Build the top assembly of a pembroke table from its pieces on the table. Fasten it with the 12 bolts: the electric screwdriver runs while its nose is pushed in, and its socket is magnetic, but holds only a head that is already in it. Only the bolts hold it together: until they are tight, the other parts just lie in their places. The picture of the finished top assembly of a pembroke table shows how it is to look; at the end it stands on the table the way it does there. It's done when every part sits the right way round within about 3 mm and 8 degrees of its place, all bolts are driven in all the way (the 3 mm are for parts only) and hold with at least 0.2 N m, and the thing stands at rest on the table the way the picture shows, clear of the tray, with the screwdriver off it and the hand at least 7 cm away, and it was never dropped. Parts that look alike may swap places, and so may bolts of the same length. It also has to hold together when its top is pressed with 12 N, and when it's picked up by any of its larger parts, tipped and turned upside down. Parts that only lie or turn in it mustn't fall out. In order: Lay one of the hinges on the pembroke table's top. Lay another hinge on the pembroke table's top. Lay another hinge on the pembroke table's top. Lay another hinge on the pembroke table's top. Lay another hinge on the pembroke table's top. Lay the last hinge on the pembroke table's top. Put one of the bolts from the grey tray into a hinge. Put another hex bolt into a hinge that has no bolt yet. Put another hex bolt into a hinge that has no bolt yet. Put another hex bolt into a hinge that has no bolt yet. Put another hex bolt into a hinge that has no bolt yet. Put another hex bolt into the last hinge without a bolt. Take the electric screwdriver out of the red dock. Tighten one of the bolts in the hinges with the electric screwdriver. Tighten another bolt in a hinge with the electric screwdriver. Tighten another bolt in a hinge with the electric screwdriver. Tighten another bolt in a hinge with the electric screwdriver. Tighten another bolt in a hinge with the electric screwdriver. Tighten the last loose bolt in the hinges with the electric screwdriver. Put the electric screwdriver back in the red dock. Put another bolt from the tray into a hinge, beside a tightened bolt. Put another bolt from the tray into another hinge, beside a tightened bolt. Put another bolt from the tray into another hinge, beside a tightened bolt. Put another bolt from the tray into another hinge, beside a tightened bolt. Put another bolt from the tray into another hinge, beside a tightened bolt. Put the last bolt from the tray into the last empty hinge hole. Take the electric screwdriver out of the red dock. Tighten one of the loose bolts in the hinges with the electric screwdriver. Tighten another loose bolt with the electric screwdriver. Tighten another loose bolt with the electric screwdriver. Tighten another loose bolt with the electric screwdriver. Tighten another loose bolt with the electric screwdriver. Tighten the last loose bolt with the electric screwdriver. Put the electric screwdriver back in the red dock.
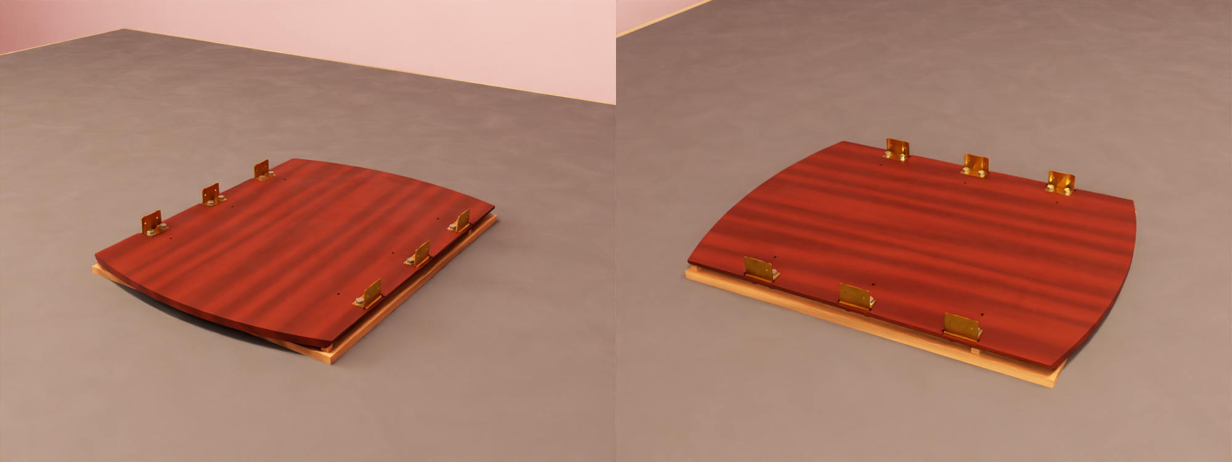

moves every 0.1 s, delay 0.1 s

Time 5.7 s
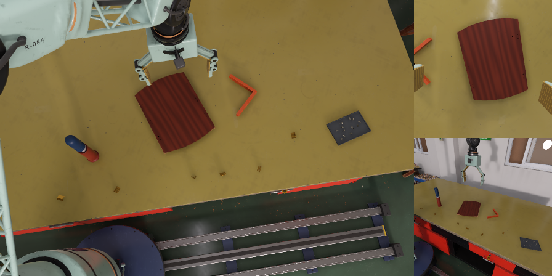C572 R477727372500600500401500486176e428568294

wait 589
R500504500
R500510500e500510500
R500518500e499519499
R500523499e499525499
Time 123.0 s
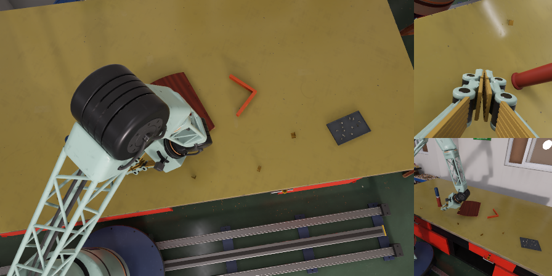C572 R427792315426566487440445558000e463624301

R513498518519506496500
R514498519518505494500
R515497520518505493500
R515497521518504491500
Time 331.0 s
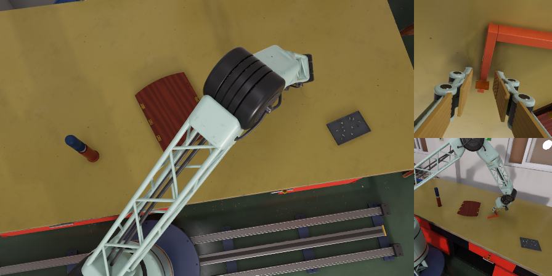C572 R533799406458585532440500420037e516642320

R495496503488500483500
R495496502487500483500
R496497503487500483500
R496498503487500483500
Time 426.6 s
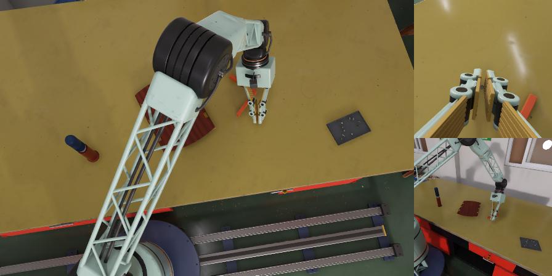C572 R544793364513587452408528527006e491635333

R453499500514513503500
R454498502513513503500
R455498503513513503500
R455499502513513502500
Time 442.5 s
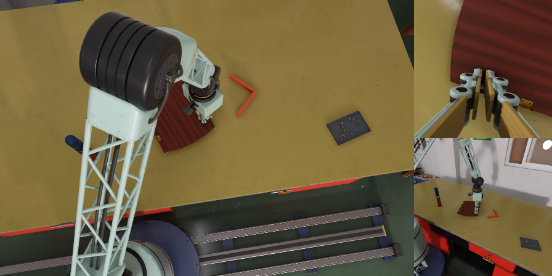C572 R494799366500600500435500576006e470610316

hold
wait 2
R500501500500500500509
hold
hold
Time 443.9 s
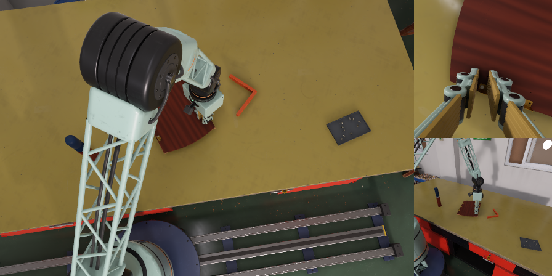C572 R494799366499600500435500576010e470610316

hold
R500500500
R500498500
R500496500
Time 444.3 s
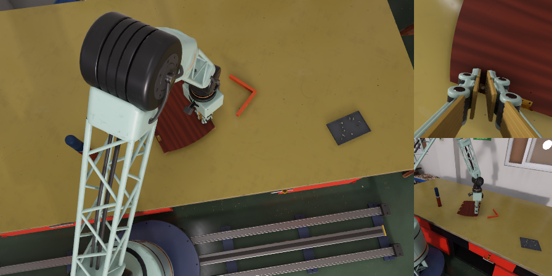C572 R494799367499600500435500576011e470610316

R500495500
R500495500
hold
hold
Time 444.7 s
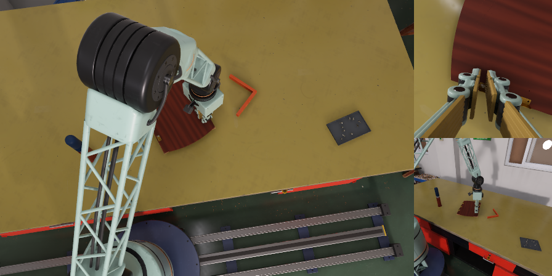C572 R494797366499600500435499576011e470609315

hold
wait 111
R499497499
R498494497
R497491496500501500500
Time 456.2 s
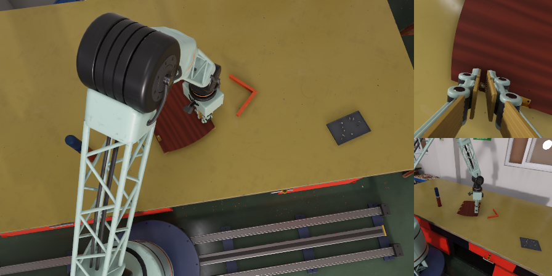C572 R494797366499600500435500576011e470609315

R501491495500502501500
R512493496500504504500
R525496496501507508489
R536500496501510511500
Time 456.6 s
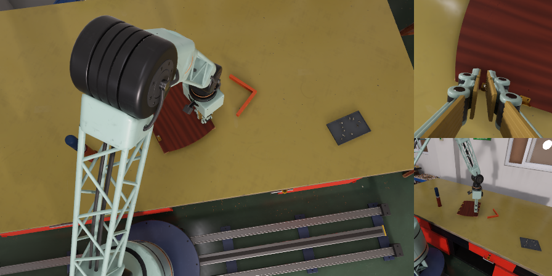C572 R495793364497600500438498578011e470607311

R542501495501512512500
R544501495501512513500
R544501495502512513500
R544500494502512512500
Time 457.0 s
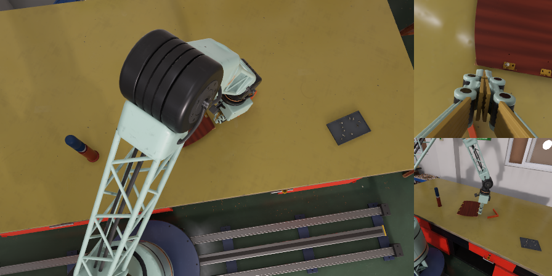C572 R511793363481598503452488587000e488612307

R545502494502513512500
R545502494502513512500
R545503494502512512500
R544502494502512512500
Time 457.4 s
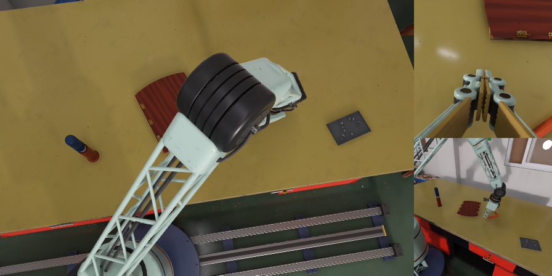C572 R532793360463592511474478594000e513623301

R544501494502513512500
R543501493503513512500
R543502492503512512500
R544503492502512512500
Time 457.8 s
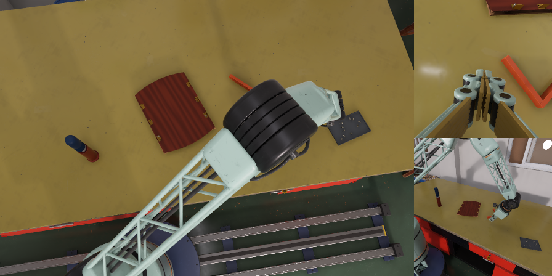C572 R548793357452585520493474596000e526632296

R544502493502513512500
R543503494502513512500
R544504495503513512500
R544503496503513512500
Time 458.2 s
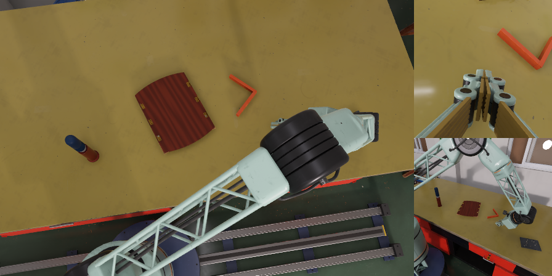C572 R567794354442576530514473595000e543646288

R544502494502513512500
R543502493502513513500
R543504492503514513500
R544504491503514513500
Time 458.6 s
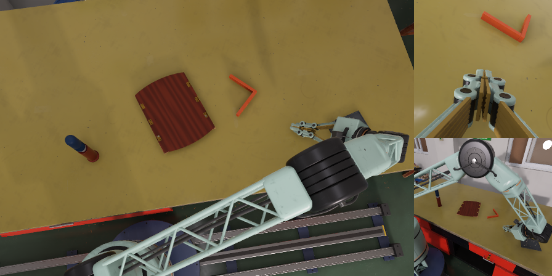C572 R585794352436564542535476590000e558662280

R544503492503514512500
R544502493503514512500
R543501494503514513500
R543503494503514513500
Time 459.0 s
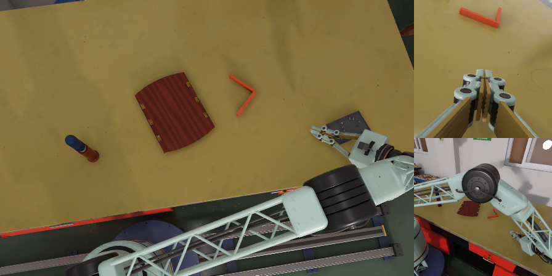C572 R604795348435552556555481581000e570680271

R542504495503514513500
R542503494503514513500
R540504494503514512500
R535505494503513511500
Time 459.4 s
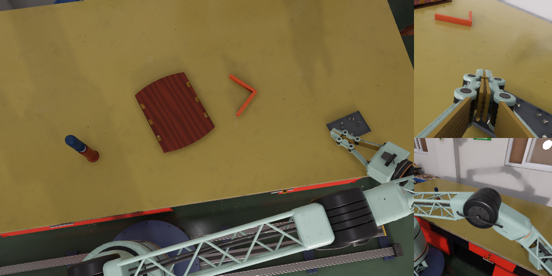C572 R622795345438540568571492570000e578699263

R528506496503511509500
R519508499503508506500
R509509501502505503500
R503508502
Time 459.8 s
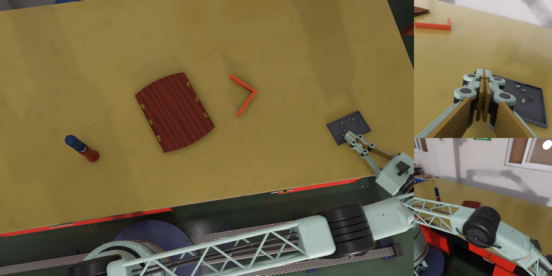C572 R635797342443531576580499560000e582714256

R501506502
R500503501
hold
hold
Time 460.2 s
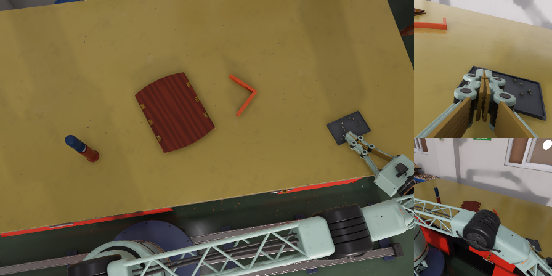C572 R635800343444529578581500558000e582716256

hold
hold
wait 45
R500501500
R499502501
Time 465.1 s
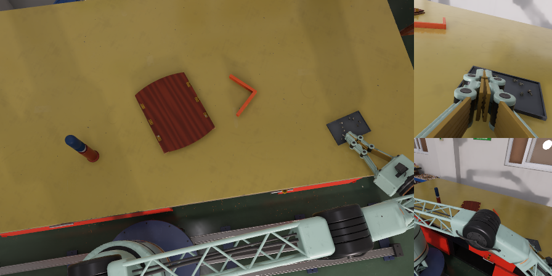C572 R635800343444529578581500558000e582716256

R499504501
R500505500
R501504500
R500503500500500500514
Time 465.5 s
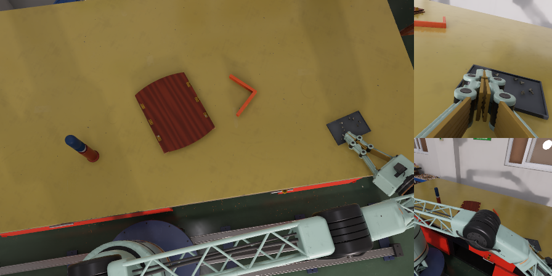C572 R635801343444529578581500558000e582717256

R500502500500500500511
R500501500
R500500500
hold
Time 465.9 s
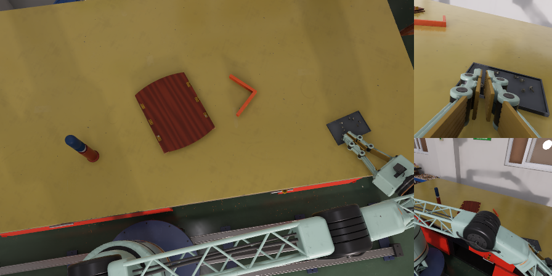C572 R635802343444529578581500558011e583717256

hold
hold
R499500501
R498500502
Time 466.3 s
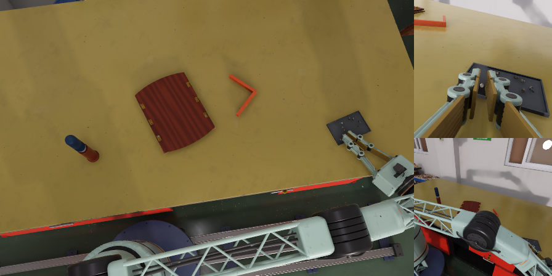C572 R635802343444529578581500558011e583717256

R498500503
R498500503
hold
R499500501
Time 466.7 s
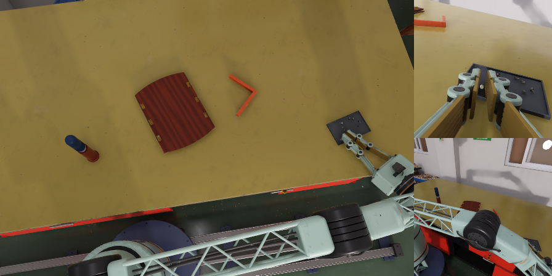C572 R634802344444529578581500558011e582717257

hold
hold
hold
hold
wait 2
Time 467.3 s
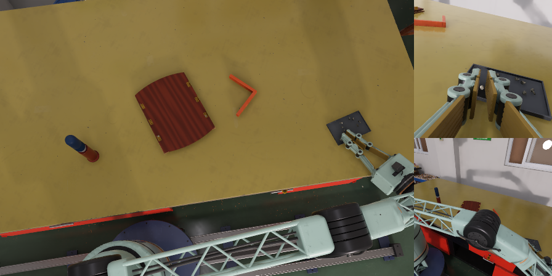C572 R634802345444529578581500558011e582716257

hold
hold
hold
hold
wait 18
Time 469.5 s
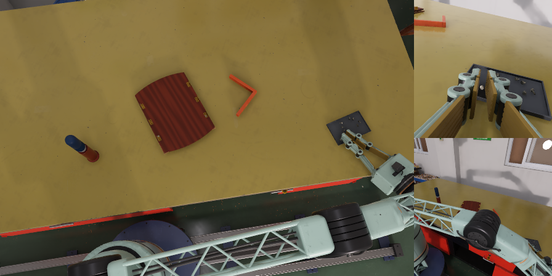C572 R634802345444529578581500558011e582716257

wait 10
R500500500500500500489
hold
hold
hold
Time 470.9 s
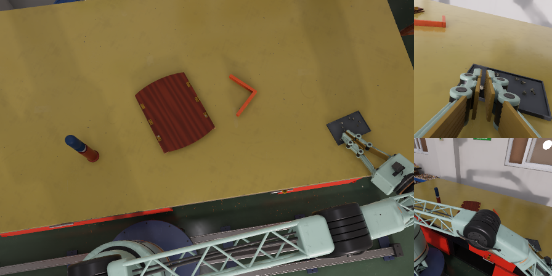C572 R634802345444529578581500558006e582716257

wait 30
R500499500
R500496500
R500493500
R498491501
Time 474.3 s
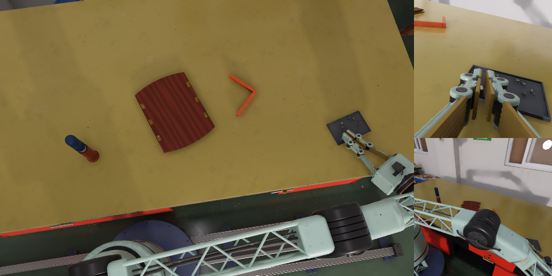C572 R634801345444529578581500558006e582716257

R495490502499499499500
R485492505498497497500
R474495508497495494500
R462496512495493491500
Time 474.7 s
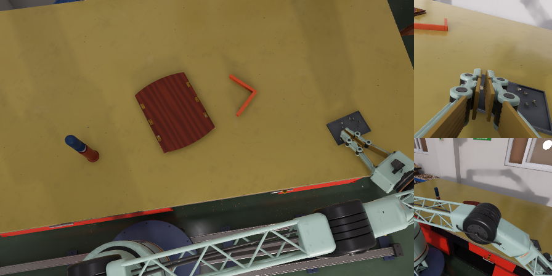C572 R630798346444531577580498559006e581709258

R455496513493491489500
R451496514492490488500
R450497514491489488500
R451497514492489488500
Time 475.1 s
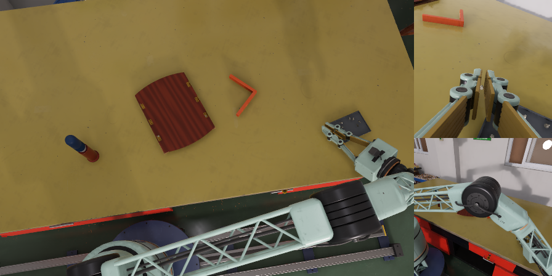C572 R608796352442546568572490568006e571682268

R451497514492489488500
R451497514492490488500
R450496515492490488500
R450496515492490488500
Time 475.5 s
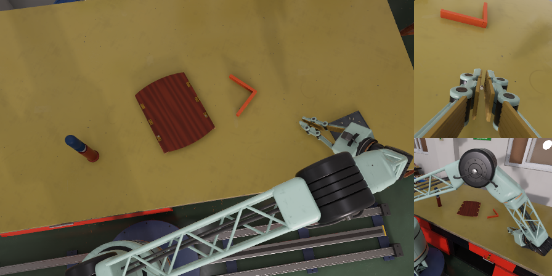C572 R590796358443559558563485576006e562666276

R450497516492490489500
R449497514493490489500
R450497514493491489500
R450495513493491489500
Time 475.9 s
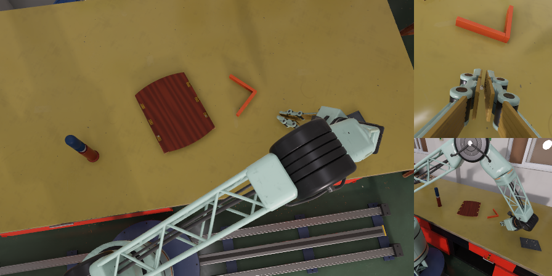C572 R569795364447572545550483585006e546648286

R451496513493491489500
R451496513494491489500
R451498513494491489500
R451498513493491489500
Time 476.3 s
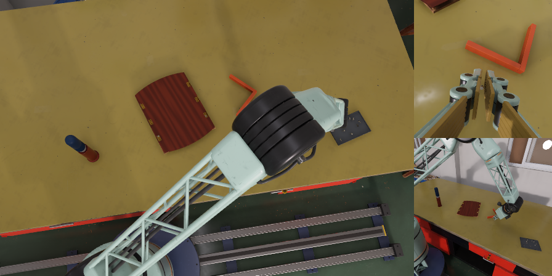C572 R549793370455583534537483591006e528633296

R451499514493492489500
R450498514494492489500
R450498513494492489500
R450498513494492489500
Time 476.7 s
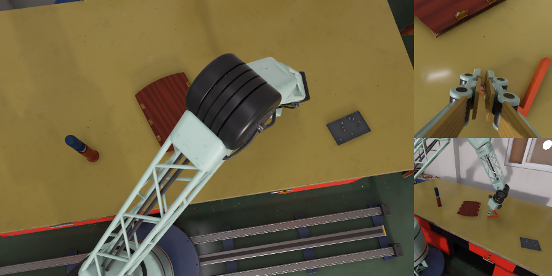C572 R528793375466592522523486596006e509623305

R451499514494492489500
R450500514494492490500
R450500514494492490500
R449500513494492490500
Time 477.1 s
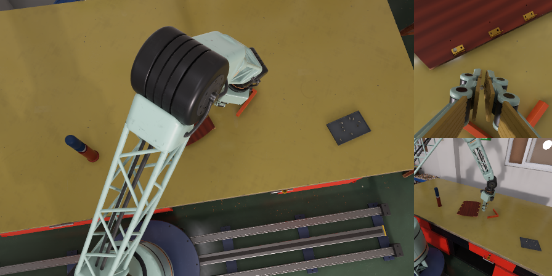C572 R507793381480597511510491599006e488616313

R449500513495492490500
R453499512495492490500
R459500511496493491500
R472502508497495494500
